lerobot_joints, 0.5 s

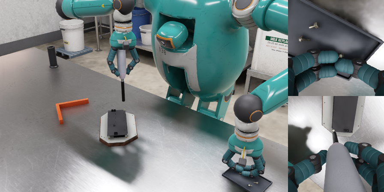R joints 89 45 -60 125 86 -101 132, 351 -67 191, 5 -3 -100, 82 -57 6, 18, tips 0 -17 143, 12 19 145, -12 16 145. L joints 55 87 -69 107 -94 68 -39, 348 415 3, -16 1 -99, 29 -96 -6, 0, tips 0 7 129, 12 -5 129, -12 -5 130. Torso joints 458. Base. Camera 1029 642 608, -66 -59 -47, -66 75 -1
{"right_j1.pos": 89.1, "right_j2.pos": 45.0, "right_j3.pos": -60.4, "right_j4.pos": 125.2, "right_j5.pos": 86.5, "right_j6.pos": -101.1, "right_j7.pos": 132.4, "right_grip.pos": 14, "right_thumb_x.pos": 0.0, "right_thumb_y.pos": -17.3, "right_thumb_z.pos": 143.2, "right_index_x.pos": 11.5, "right_index_y.pos": 19.3, "right_index_z.pos": 145.4, "right_middle_x.pos": -11.5, "right_middle_y.pos": 16.5, "right_middle_z.pos": 145.1, "left_j1.pos": 54.8, "left_j2.pos": 87.1, "left_j3.pos": -68.9, "left_j4.pos": 107.4, "left_j5.pos": -94.0, "left_j6.pos": 67.8, "left_j7.pos": -38.8, "left_grip.pos": 0, "left_thumb_x.pos": 0.0, "left_thumb_y.pos": 7.2, "left_thumb_z.pos": 129.2, "left_index_x.pos": 11.5, "left_index_y.pos": -5.4, "left_index_z.pos": 129.4, "left_middle_x.pos": -11.5, "left_middle_y.pos": -5.4, "left_middle_z.pos": 130.5, "t1.pos": 457.8, "forward.pos": 0.0, "left.pos": 0.0, "turn_left.pos": 0.0}

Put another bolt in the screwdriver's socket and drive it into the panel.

{"right_j1.pos": 89.1, "right_j2.pos": 45.0, "right_j3.pos": -60.4, "right_j4.pos": 125.2, "right_j5.pos": 86.6, "right_j6.pos": -101.2, "right_j7.pos": 132.4, "right_grip.pos": 3, "right_thumb_x.pos": 0.0, "right_thumb_y.pos": 8.6, "right_thumb_z.pos": 129.2, "right_index_x.pos": 11.5, "right_index_y.pos": -6.6, "right_index_z.pos": 134.4, "right_middle_x.pos": -11.5, "right_middle_y.pos": -1.6, "right_middle_z.pos": 138.0, "left_j1.pos": 54.7, "left_j2.pos": 87.2, "left_j3.pos": -68.9, "left_j4.pos": 107.4, "left_j5.pos": -93.9, "left_j6.pos": 67.9, "left_j7.pos": -38.9, "left_grip.pos": 0, "left_thumb_x.pos": 0.0, "left_thumb_y.pos": 5.4, "left_thumb_z.pos": 127.9, "left_index_x.pos": 11.5, "left_index_y.pos": -3.5, "left_index_z.pos": 129.7, "left_middle_x.pos": -11.5, "left_middle_y.pos": -2.4, "left_middle_z.pos": 128.5, "t1.pos": 457.7, "forward.pos": 0.0, "left.pos": 0.0, "turn_left.pos": 0.0}
